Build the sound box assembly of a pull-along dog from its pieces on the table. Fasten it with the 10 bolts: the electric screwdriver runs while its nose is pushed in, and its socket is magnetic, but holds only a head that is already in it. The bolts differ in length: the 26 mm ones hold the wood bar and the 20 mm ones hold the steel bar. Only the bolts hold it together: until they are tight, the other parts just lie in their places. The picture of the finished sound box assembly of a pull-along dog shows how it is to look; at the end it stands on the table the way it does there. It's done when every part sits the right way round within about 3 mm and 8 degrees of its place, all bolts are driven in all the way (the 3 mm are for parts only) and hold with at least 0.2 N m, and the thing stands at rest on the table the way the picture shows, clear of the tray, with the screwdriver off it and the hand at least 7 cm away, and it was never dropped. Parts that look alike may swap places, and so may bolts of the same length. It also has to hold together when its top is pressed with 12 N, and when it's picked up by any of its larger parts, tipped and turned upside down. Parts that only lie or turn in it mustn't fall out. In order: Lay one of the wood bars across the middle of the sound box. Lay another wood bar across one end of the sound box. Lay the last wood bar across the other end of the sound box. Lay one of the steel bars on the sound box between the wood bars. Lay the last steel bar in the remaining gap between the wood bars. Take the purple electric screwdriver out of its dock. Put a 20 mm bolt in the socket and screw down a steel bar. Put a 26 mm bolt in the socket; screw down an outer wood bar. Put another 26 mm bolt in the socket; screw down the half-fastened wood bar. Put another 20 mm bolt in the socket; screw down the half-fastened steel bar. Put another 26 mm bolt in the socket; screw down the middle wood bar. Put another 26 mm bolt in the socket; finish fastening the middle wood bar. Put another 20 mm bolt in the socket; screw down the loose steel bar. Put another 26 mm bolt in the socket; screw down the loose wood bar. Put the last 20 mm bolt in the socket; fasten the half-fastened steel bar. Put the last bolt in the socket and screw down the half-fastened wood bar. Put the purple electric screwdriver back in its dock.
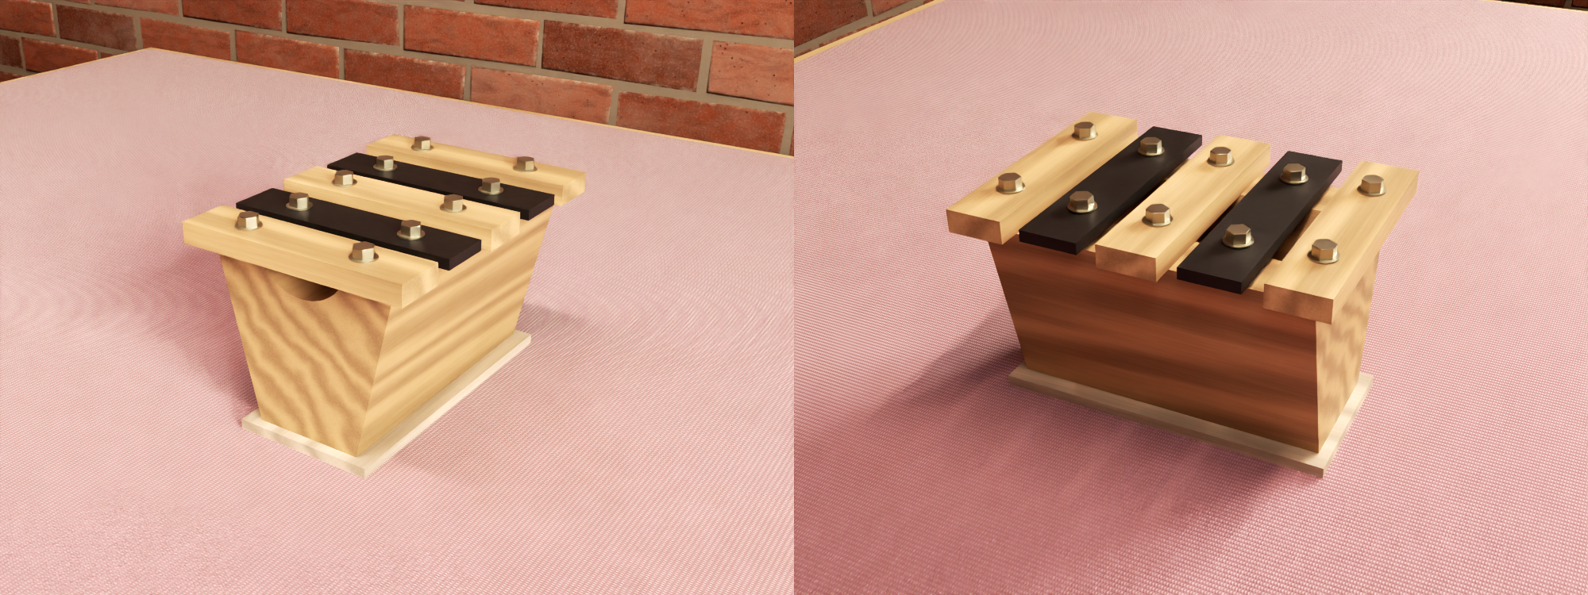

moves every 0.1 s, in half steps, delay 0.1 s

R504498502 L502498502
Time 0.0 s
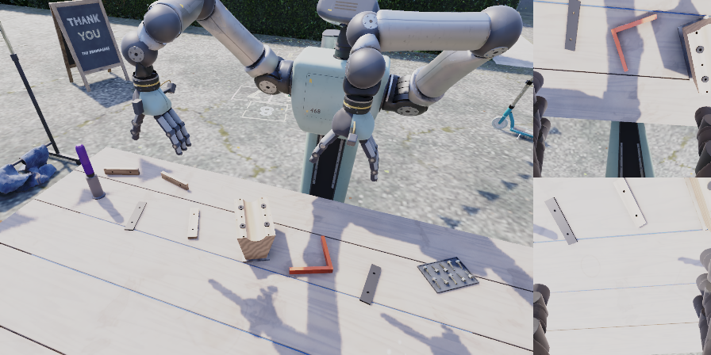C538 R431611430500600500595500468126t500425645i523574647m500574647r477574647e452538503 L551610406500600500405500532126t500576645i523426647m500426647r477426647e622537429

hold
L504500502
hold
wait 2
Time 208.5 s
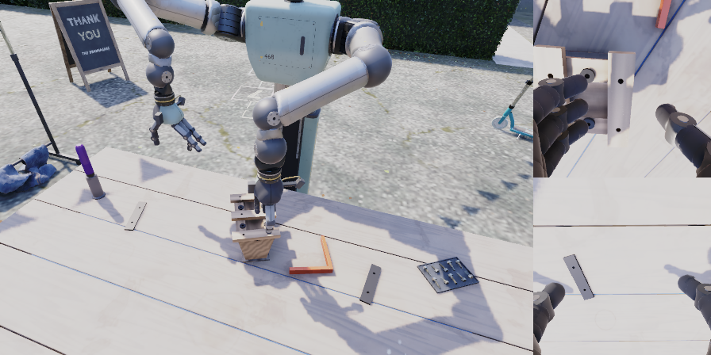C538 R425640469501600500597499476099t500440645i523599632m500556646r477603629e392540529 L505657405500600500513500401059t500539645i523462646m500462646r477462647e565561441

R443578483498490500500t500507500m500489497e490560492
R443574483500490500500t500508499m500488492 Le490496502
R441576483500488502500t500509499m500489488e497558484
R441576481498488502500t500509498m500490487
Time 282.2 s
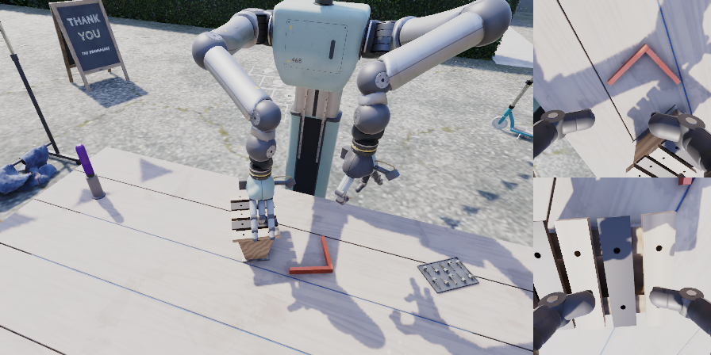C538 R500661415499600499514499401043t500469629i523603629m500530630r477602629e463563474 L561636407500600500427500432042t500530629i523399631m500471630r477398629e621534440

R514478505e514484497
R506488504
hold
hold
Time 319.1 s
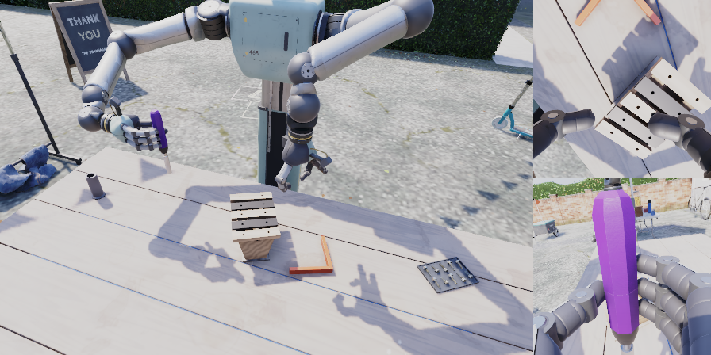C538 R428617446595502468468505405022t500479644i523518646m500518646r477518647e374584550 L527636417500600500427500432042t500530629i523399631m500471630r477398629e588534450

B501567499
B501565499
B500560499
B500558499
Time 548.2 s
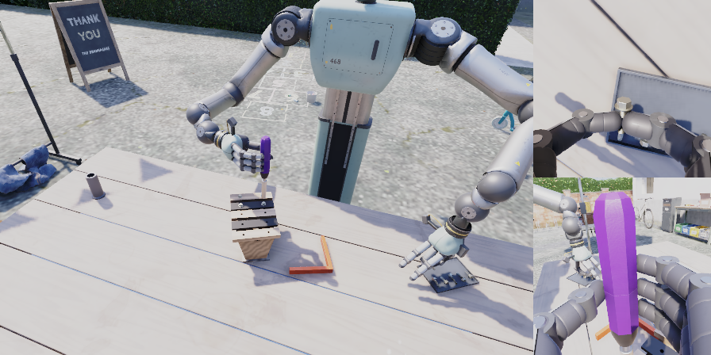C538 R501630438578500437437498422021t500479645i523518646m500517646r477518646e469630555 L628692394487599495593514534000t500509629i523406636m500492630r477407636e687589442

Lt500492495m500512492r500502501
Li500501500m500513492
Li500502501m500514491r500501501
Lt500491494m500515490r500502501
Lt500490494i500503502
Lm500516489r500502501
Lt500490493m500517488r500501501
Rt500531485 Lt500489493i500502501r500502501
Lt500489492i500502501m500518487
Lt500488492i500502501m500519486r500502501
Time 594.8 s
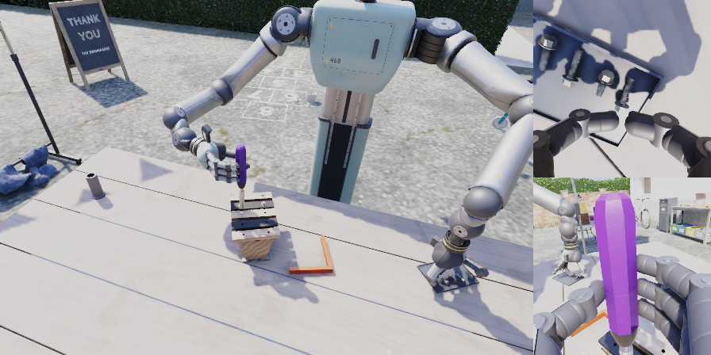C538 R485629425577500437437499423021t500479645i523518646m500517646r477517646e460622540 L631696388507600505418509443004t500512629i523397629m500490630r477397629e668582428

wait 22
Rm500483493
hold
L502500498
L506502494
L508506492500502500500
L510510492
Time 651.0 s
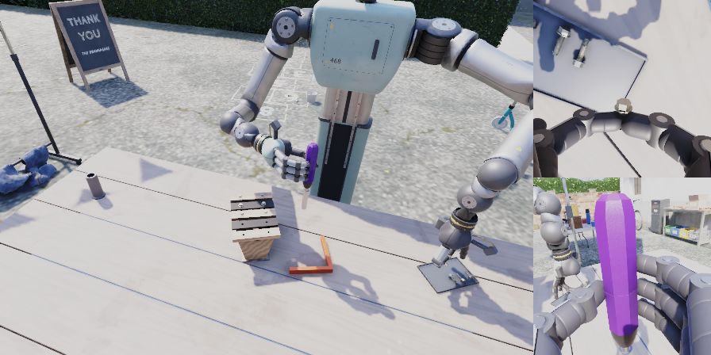C538 R533622418572500431431498428021t500479645i523518646m500518646r477517646e484640540 L630682390495599489423489437000t500508628i523414642m500493630r477423645e685578437

R599500472498508498500 L476470507495444524500
R595496474498508498500 L476472509497444524500
R589496478500508500500 L476472509499444526500
R585500478500506500500 L475470511501444528500
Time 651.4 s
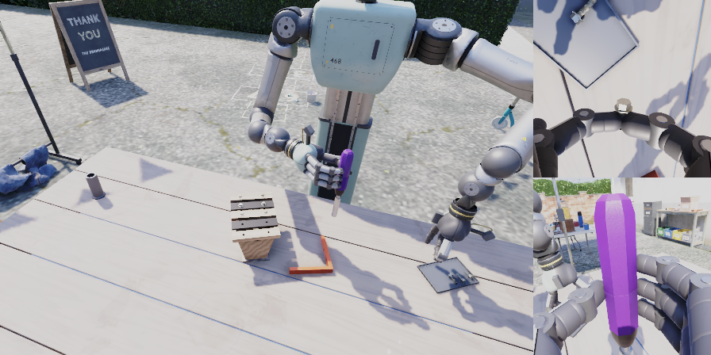C538 R554622411568499427427499432021t500479645i523518646m500517646r477517646e499645535 L625677391483597482460477412000t500508628i523414642m500493630r477423645e692577443

R579504479500506500500 L475470511503446528500
R567506485500506500500 L475476511505448528500
R548510492 L474482509507446530500
R526514497500502500500 L474486507507448532500
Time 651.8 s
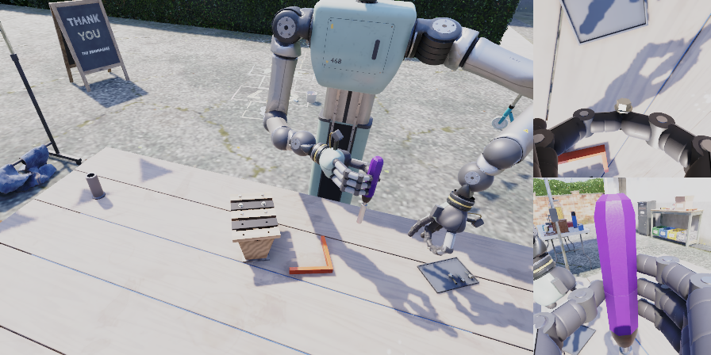C538 R570623406565500424424499435021t500479645i523518646m500517646r477517646e512647532 L620671392472593475504475403000t500508628i523414642m500493630r477423645e697577448

R510512500 L474492509509450532500
R500508500 L476496509511450533500e513500515
R498502502 L476498509511452533500
L476498509512452535500
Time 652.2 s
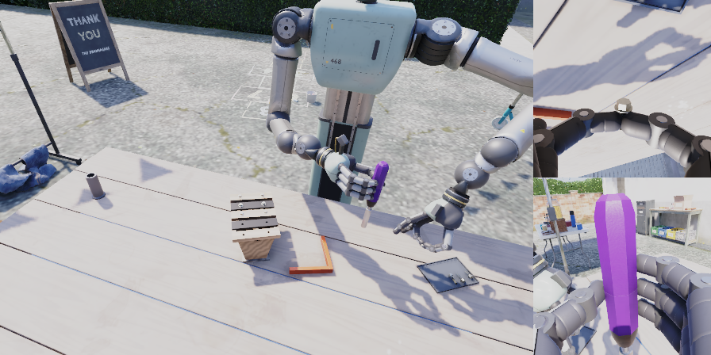C538 R573626405564500423423499436021t500479645i523518646m500517646r477517646e515648532 L614670393461587469545488411000t500508628i523414642m500493630r477423645e700577452

L476500509514452537500
R500498504 L475500511516454537500
L475500513518456537500
L475500513518456539500
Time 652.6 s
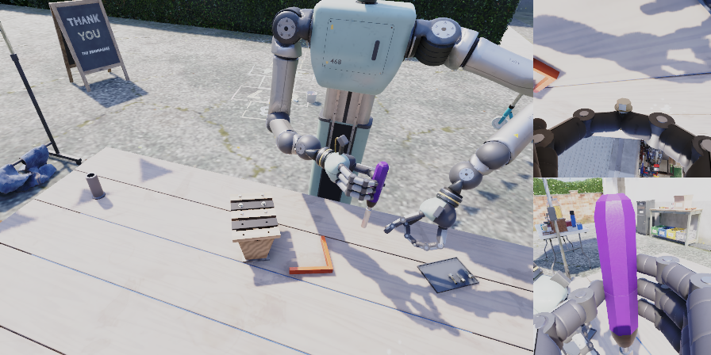C538 R573626405564500423423499436021t500479645i523518646m500517646r477517646e515648532 L608670395451579463573514434000t500508628i523414642m500493630r477423645e703579455

L475500511520458539500
L475498511522460539500
L476498509522460541500
L476498509522462539500
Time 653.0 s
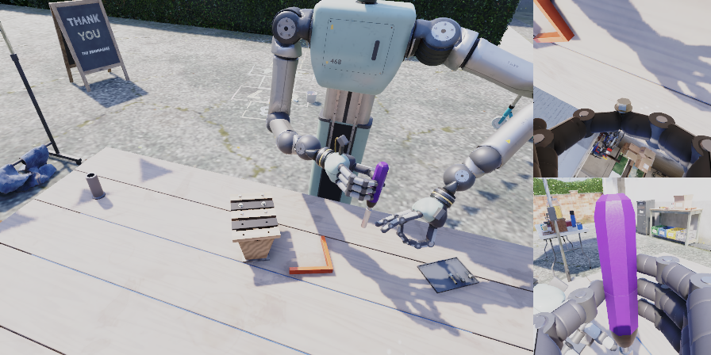C538 R573626405564500423423499436021t500479645i523518646m500517646r477517646e515648532 L603670397442570458581546464000t500508628i523414642m500493630r477423645e704581457

L476498507524464541500
L476498505526466541500
L476500507528468541500e492518498
L474500509528470543500
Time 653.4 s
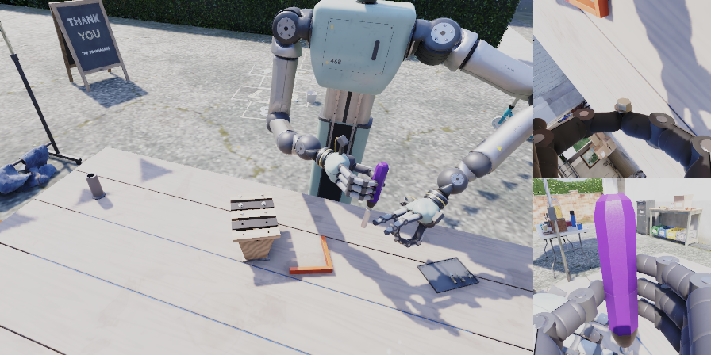C538 R573626405564500423423499436021t500479645i523518646m500517646r477517646e515648532 L598670397434559454568573497000t500508628i523414642m500493630r477423645e703585459

L474500509528470543500
L473500511530472543500
L474500509532474545500
L474500509534474546500
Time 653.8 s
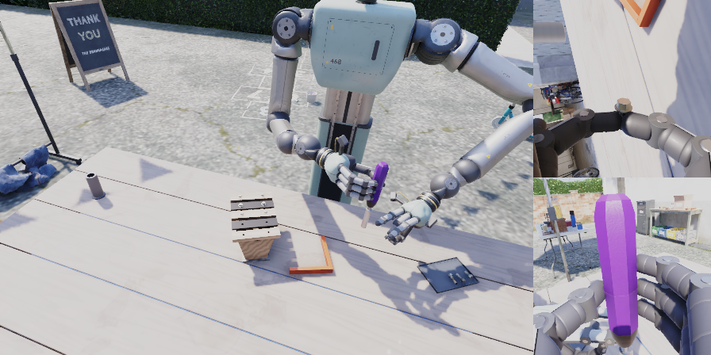C538 R573626405564500423423499436021t500479645i523518646m500517646r477517646e515648532 L592670399427547451538588528000t500508628i523414642m500493630r477423645e701590459

L473500511534476544500
L473500511534478546500
L475498511534482546500
L475498511534484546500e482534501
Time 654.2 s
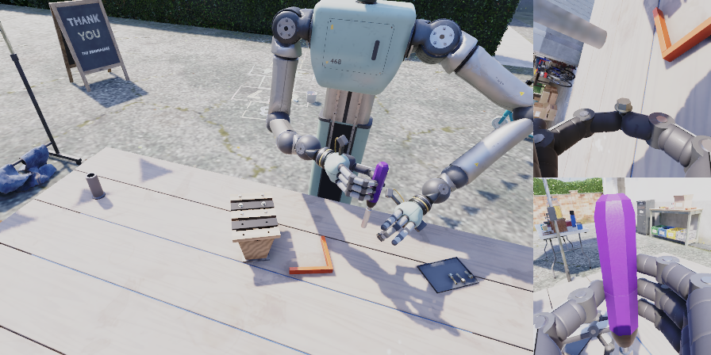C538 R573626405564500423423499436021t500479645i523518646m500517646r477517646e515648532 L586671400422535448500583555000t500508628i523414642m500493630r477423645e699598460

L476498509536484546500
Rt500531484 L474502509536486546500t500484488
L476502509536488546500
Rr500483493 L475498511538490548500
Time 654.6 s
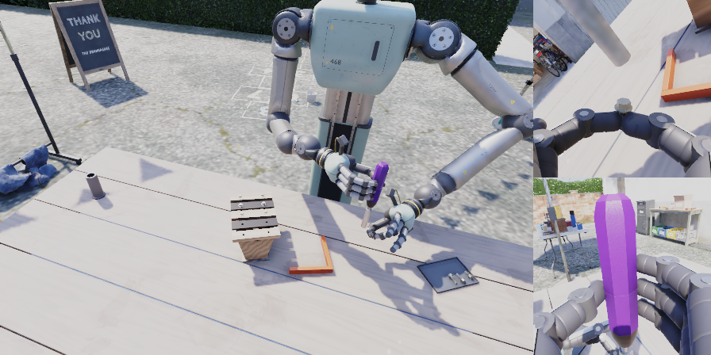C538 R573626405564500423423499436021t500479645i523518646m500517646r477517646e515648532 L581671402418521447468560574000t500508628i523414642m500493630r477423645e695605461

L475498511538492548500
L475500511536494546500
L478502509532496539500e474534509
L480502505529498533500
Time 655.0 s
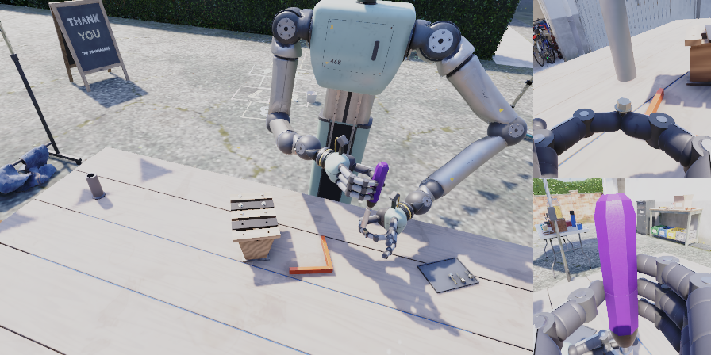C538 R573626405564500423423499436021t500479644i523518646m500518646r477518646e515648532 L576671404416507447449522583000t500508628i523414642m500493630r477423645e690615465

L484500503521500525500
L492500506511500515500
hold
L498498504
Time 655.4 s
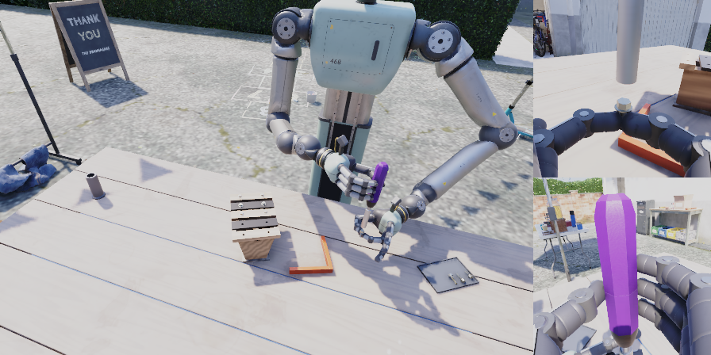C538 R573626405564500423423499436021t500479644i523518646m500518646r477518646e515648532 L573671404415501447447502585000t500508628i523414642m500493630r477423645e686619466

L498498502500500500500
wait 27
Lm500527475
hold
hold
hold
hold
R500500502
R500504502498502500500
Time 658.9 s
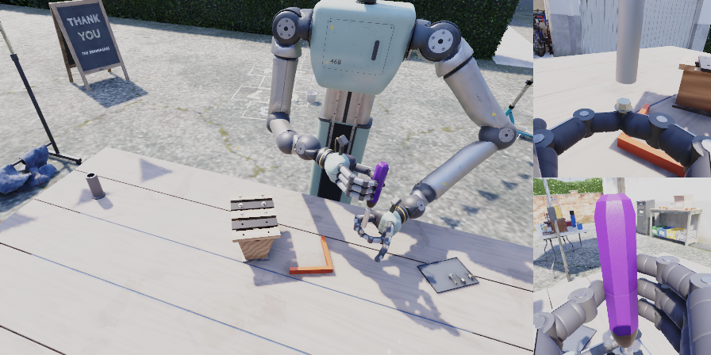C538 R573626405564500423423499436021t500479644i523518646m500518646r477518646e515648532 L573671404415501447447502585000t500508628i523414642m500493630r477423645e686619467

R500508504498504500500
R500510504500504500500
R500508504500504500500
R500508504500504500500
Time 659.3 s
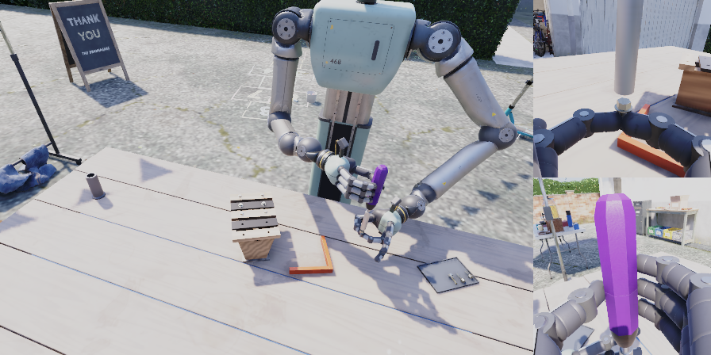C538 R573629405562500422422498438021t500479644i523518646m500518646r477518646e517648534 L573671404415501447447502585000t500508628i523414642m500493630r477423645e686619467

R500508504i500482493
R498504502
R498500502
R498500502
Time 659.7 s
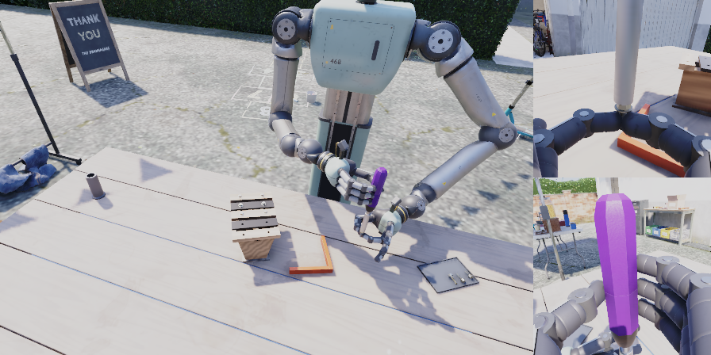C538 R573630405561500421421499439021t500479644i523518646m500518646r477518646e518648535 L573671404415501447447502585000t500508628i523414642m500493630r477423645e686619467

R500500504
R500500504
R498500504 L498496504
R496500504
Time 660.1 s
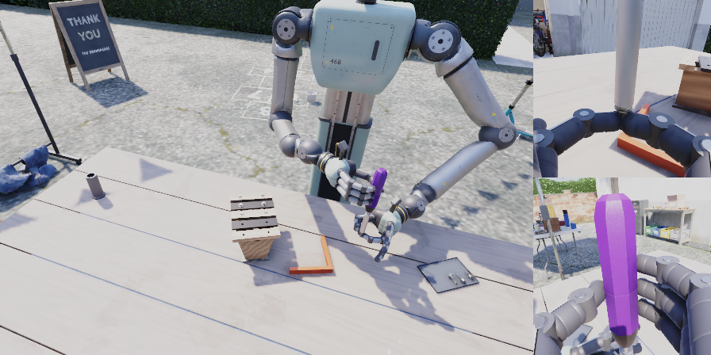C538 R573631405561500421421499439021t500479644i523518646m500518646r477518646e518648535 L573671404415501447447502585000t500508628i523414642m500493630r477423645e686619467

R496498504498498500500
R496498500498492500500
R498500498500492500500
R500500500500502500500r500483494
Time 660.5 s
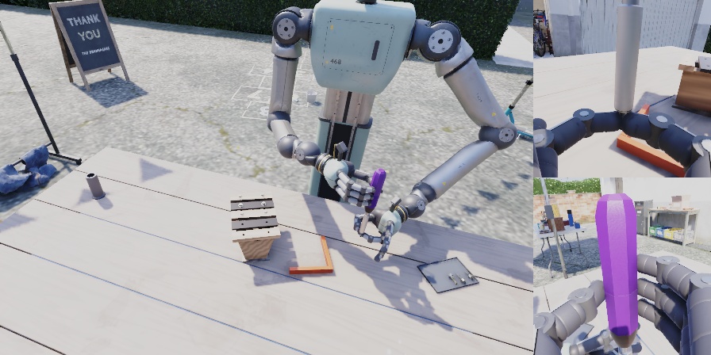C538 R573632405564500423423498436021t500479644i523518646m500518646r477517646e516648534 L573671404415501447447502585000t500508628i523414642m500493630r477423645e686619467

R502500504500512500500m500483493
R504500508500516500500
hold
R498500502500498500500t500531485
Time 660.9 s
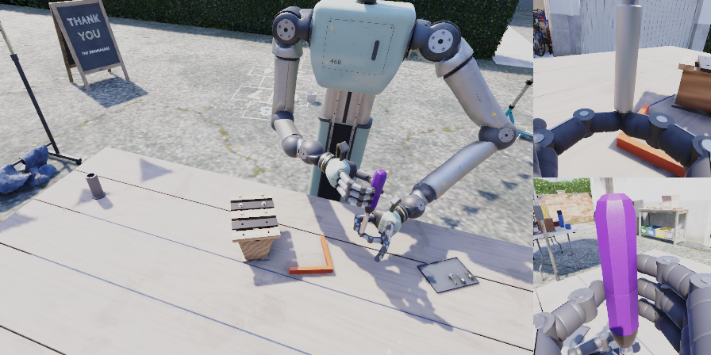C538 R573632406558500419419499442021t500479644i523518646m500518646r477518646e520649537 L573671404415501447447502585000t500508628i523414642m500493630r477423645e686619467

R494500500500492500500
hold
R498498504
hold
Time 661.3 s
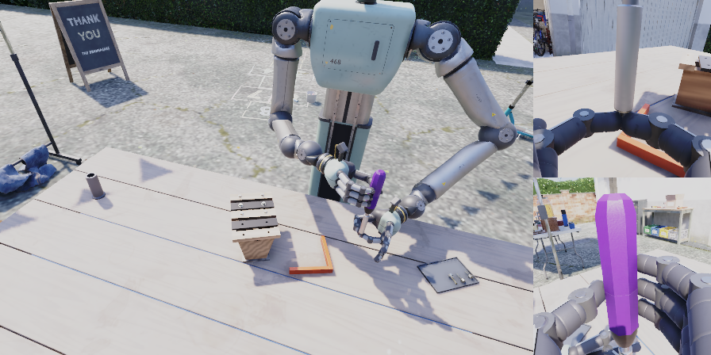C538 R573632405561500420420499439021t500479644i523518646m500518646r477518646e518649536 L573671404415501447447502585000t500508628i523414642m500493630r477423645e686620467

R502498504
Lt500484489
hold
Re508498498
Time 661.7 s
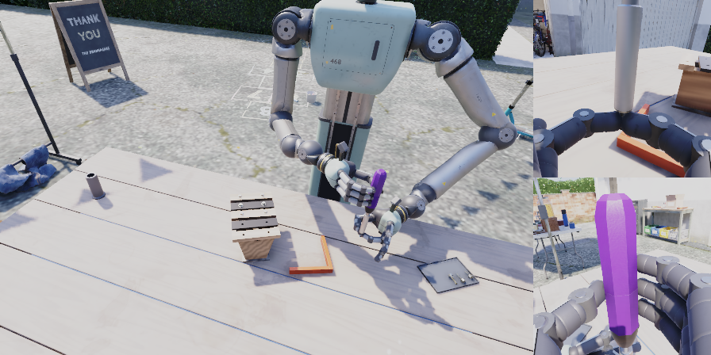C538 R573632405561500421421499439021t500479644i523518646m500518646r477518646e518649536 L573671404415501447447502585000t500508628i523414642m500493630r477423645e686620467

L500496502
hold
hold
hold
hold
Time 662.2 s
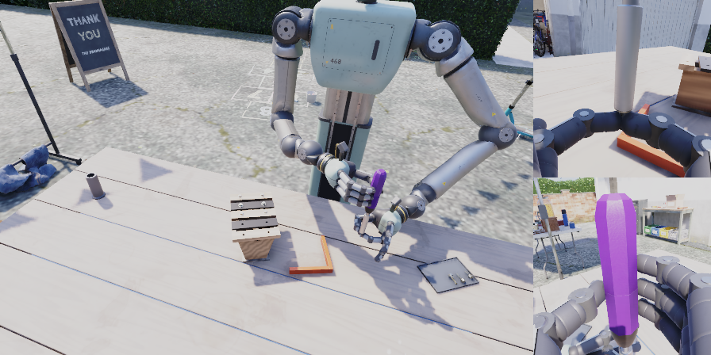C538 R573632405561500421421499439021t500479644i523518646m500518646r477518646e519648536 L573671404415501447447502585000t500508628i523414642m500493630r477423645e686619467

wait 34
Lt500487491m500524480
Lt500495497m500510494
Lt500501500m500501500
Lm500499500
L498498502
